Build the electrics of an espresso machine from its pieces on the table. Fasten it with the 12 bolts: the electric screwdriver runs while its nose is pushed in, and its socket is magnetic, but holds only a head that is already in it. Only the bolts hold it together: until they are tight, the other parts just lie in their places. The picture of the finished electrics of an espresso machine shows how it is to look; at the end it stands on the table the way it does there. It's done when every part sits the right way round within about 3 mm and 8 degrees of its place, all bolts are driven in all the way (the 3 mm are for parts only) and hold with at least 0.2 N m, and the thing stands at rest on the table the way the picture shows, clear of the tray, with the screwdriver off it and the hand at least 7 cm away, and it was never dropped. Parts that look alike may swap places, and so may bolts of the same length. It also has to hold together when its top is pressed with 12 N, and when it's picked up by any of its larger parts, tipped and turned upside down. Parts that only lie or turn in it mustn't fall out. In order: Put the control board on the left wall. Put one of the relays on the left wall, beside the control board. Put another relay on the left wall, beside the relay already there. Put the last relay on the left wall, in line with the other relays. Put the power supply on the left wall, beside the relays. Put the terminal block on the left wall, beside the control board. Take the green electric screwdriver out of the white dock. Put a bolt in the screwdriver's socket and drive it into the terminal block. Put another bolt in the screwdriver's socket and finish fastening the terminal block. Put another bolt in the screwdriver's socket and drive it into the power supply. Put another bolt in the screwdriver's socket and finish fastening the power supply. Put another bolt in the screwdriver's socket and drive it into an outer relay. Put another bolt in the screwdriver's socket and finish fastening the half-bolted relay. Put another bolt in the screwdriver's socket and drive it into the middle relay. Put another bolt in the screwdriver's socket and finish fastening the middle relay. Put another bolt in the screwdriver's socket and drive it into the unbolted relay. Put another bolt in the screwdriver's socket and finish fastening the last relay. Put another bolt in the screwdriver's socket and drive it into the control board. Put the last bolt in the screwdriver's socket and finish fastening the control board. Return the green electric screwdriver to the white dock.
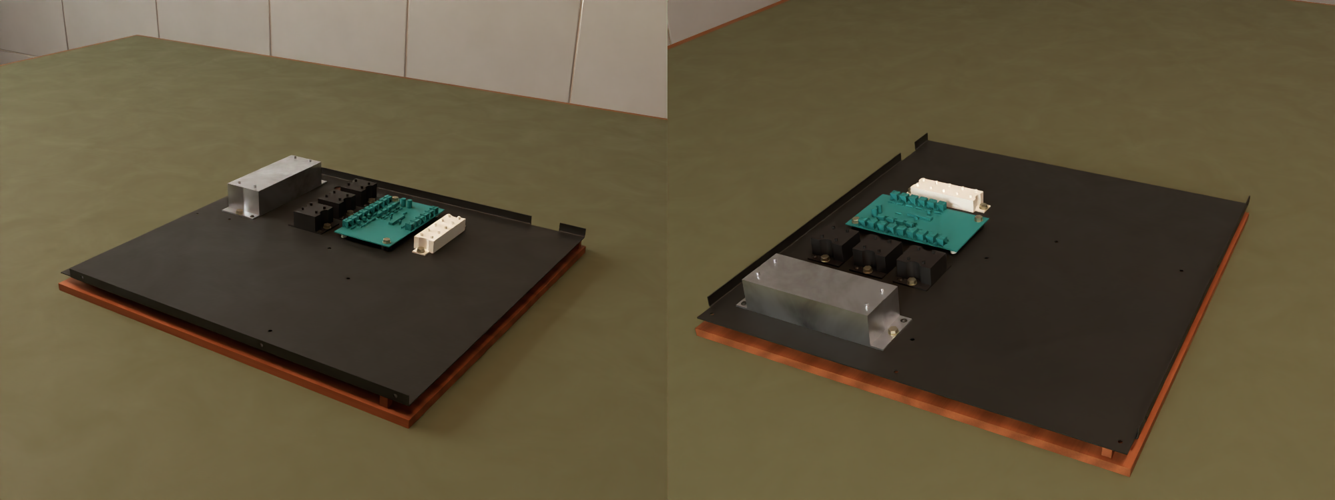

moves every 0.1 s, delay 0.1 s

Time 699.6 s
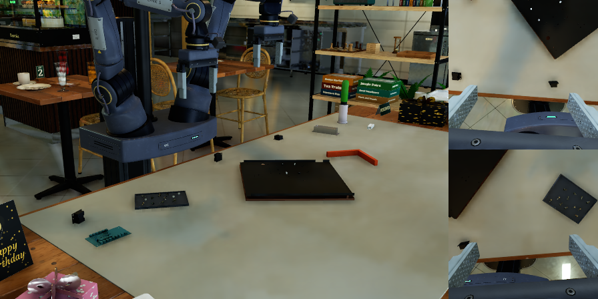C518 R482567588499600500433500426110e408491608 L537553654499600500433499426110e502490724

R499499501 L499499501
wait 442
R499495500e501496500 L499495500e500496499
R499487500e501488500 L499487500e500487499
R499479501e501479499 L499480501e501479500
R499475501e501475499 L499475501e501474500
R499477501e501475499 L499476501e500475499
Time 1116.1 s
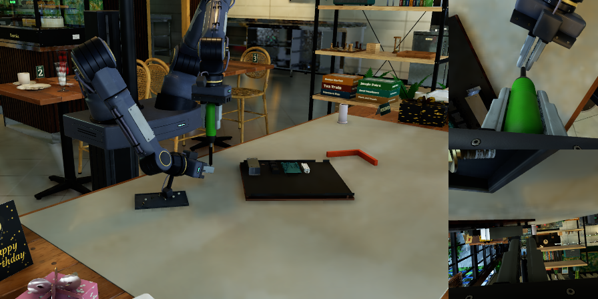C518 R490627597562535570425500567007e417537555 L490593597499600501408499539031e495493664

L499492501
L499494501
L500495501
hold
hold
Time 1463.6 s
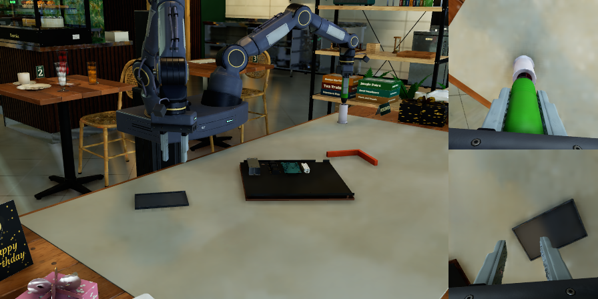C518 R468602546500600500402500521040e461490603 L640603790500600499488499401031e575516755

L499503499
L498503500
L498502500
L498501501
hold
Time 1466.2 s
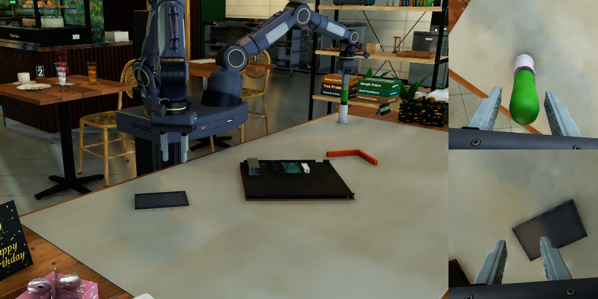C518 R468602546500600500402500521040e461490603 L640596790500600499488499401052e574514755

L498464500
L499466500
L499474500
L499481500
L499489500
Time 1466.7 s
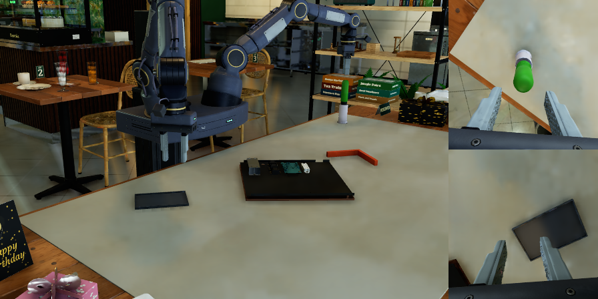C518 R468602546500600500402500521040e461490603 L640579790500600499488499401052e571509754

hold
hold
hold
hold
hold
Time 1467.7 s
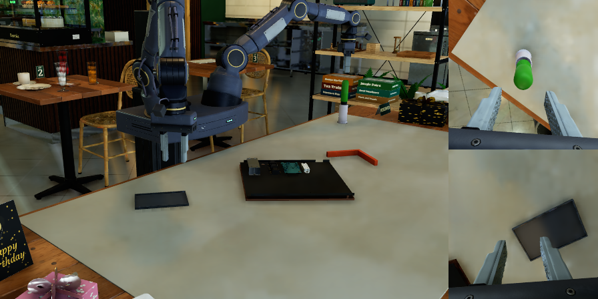C518 R468602546500600500402500521040e461490603 L640578790500600499488499401052e570508754

done
